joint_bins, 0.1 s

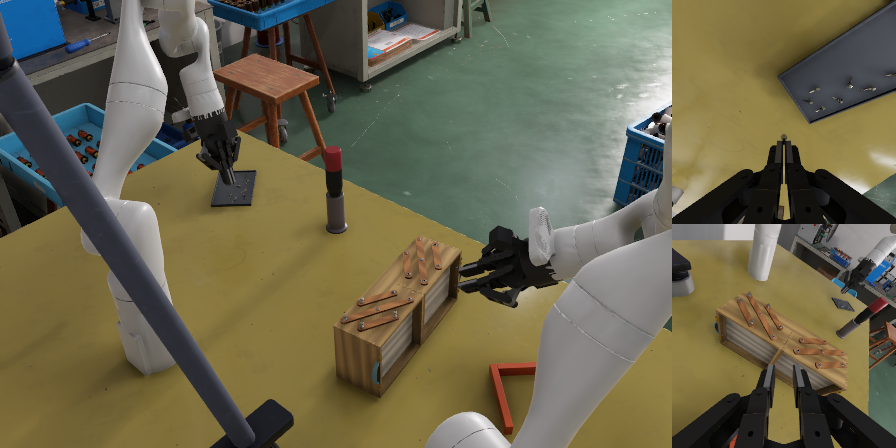R joints -19 40 -24 108 -44 62 -19, 413 -102 191, -25 79 -56, 79 51 35, 20. L joints -31 45 17 85 -24 71 137, 450 574 98, -6 -34 -94, 98 16 -12, 2. Camera -348 -544 945, 57 56 -60, 68 -73 -4

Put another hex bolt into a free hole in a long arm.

130 124 125 130 129 122 136 60 134 126 134 128 125 135 113 0
